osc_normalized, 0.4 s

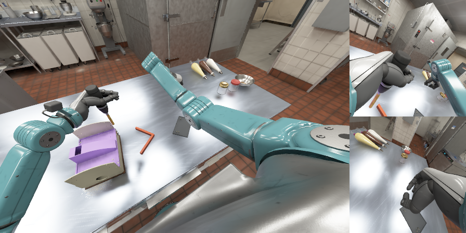R 620 -328 205, 24 -8 -97, -30 -95 0, 3, tips 18 34 106, 18 60 108, 6 44 74. L 545 -27 333, 3 -97 -24, -100 -2 -5, 0, tips 15 -43 122, 21 -48 125, 5 -40 122. Base. Head -31 49. Camera 133 -40 611, 56 -34 -75, -52 -86 0

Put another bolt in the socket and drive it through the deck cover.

[0.001, 0.002, 0.000, 0.000, 0.000, 0.000, 0.95, 0.000, 0.000, 0.000, 0.000, 0.000, 0.000, 0.000, 0.000, 0.000, 0.000, 0.000, 0.000, 0.000, 0.000, 0.000, 1.00, 0.000, 0.000, 0.000, 0.000, 0.000, 0.000, 0.000, 0.000, 0.000, 0.205, -0.001, 0.002, 0.000, 0.000]
